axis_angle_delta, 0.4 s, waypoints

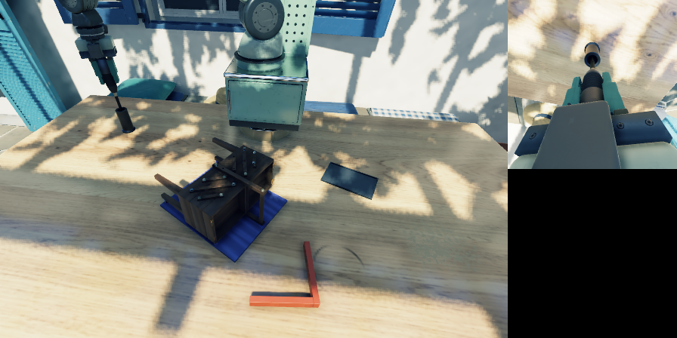R 98 -515 196, 1 0 -100, 44 -90 0, 32. Camera 816 61 502, -74 -9 -66, -14 99 1

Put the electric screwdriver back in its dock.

position: 0.1 0.1 -4.7; gripper: 2.2
